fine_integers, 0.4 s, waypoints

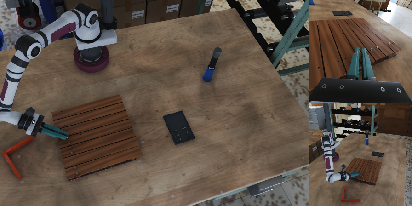R 408 -201 61, 45 81 -37, 88 -47 5, 6. Camera 1003 -117 1210, -47 24 -85, 32 94 8
40799,-20104,6062,-18967,-11808,-13217,619

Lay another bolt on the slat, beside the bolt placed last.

40835,-20031,5556,-18980,-11829,-13234,0
